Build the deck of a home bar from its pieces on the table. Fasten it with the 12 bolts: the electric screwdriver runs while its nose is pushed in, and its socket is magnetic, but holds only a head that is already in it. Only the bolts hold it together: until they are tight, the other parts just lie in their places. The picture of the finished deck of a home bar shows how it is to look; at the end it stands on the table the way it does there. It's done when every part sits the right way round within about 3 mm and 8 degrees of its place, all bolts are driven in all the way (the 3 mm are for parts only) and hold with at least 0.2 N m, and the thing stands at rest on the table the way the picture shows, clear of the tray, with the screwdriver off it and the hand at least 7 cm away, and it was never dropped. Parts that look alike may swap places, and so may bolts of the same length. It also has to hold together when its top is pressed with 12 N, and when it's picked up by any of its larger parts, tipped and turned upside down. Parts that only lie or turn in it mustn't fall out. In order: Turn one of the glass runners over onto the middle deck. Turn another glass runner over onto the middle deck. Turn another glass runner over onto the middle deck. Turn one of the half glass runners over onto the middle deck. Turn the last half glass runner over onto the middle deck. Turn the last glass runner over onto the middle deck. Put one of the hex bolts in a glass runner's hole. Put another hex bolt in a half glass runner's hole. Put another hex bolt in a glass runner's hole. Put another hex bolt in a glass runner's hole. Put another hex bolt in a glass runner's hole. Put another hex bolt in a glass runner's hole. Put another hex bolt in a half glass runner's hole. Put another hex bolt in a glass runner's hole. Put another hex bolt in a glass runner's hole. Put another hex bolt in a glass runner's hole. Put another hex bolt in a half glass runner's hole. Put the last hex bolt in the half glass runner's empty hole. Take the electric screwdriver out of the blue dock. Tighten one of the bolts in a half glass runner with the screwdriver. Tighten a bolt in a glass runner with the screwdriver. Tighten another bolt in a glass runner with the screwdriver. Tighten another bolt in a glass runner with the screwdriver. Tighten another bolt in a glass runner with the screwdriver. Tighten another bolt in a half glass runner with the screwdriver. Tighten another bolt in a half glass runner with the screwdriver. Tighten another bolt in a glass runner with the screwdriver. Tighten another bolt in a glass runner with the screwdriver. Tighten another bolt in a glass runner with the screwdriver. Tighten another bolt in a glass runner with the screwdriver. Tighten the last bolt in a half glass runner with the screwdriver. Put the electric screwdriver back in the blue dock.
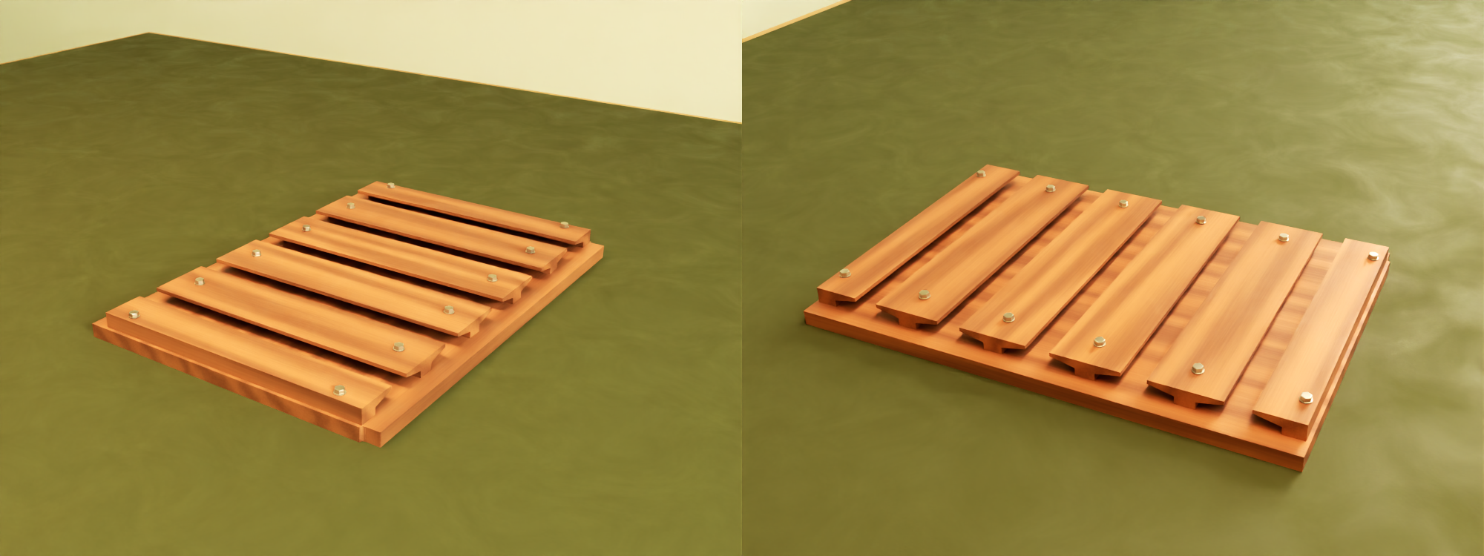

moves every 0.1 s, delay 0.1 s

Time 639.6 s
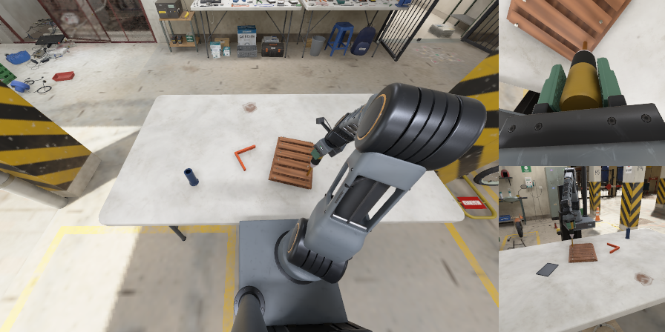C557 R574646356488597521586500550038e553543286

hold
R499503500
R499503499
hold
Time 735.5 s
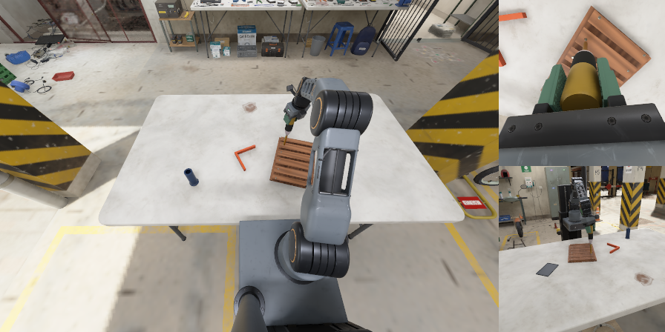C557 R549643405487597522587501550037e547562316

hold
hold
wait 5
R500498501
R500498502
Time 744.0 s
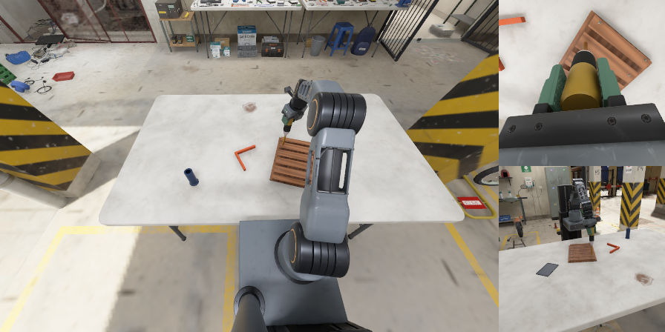C557 R547646407488597522587500550037e546565319

hold
R500504499
hold
hold
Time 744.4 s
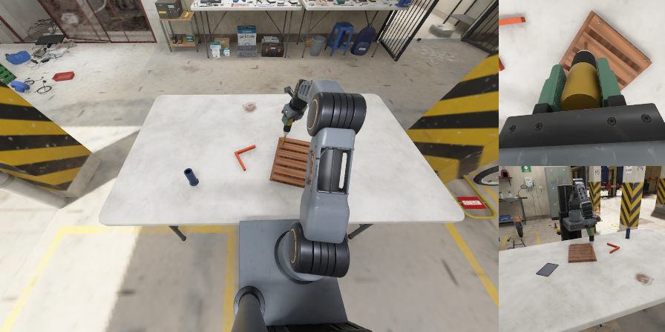C557 R547646407488597522587500550037e546565318

hold
hold
hold
hold
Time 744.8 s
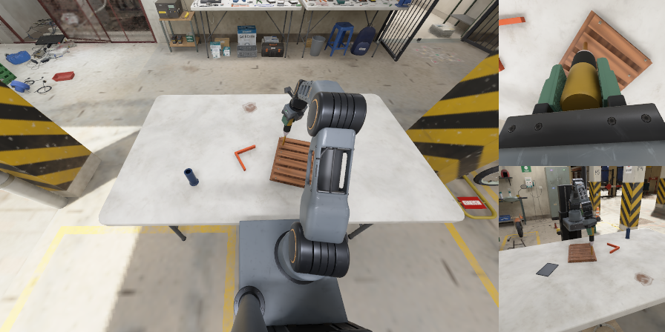C557 R547646407488597522587500550037e546565318

hold
hold
hold
hold
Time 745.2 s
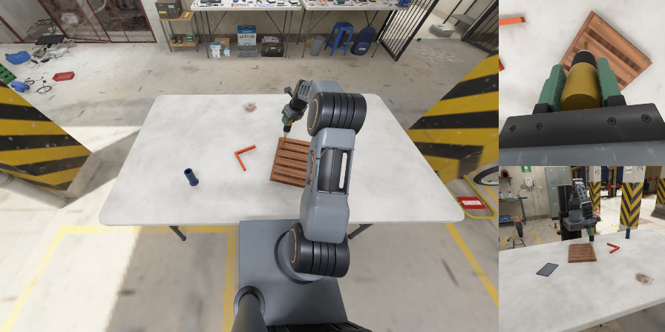C557 R547646407488597522587500550037e546565318

R500504500
hold
hold
hold
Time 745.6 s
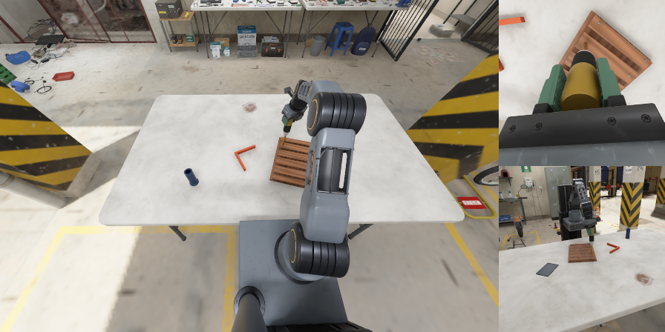C557 R547647407488597522587500550037e546565319

hold
hold
hold
hold
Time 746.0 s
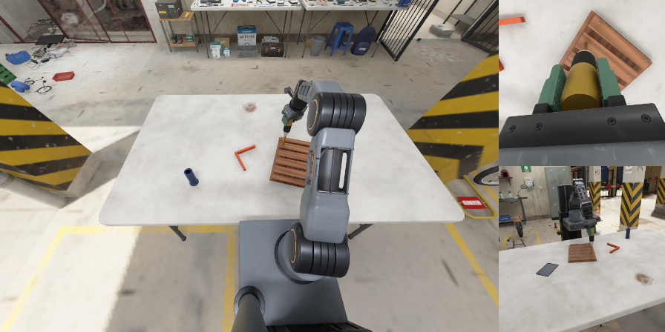C557 R547647407488597522587500550037e546565319

hold
R500504500
hold
hold
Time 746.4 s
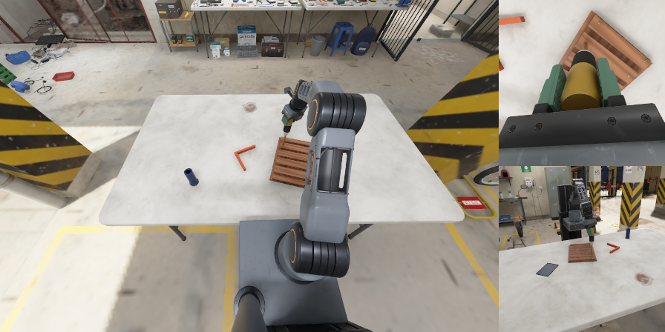C557 R547647407488597522587500550037e546565319

hold
R500504499
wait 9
R500503500
R500501500
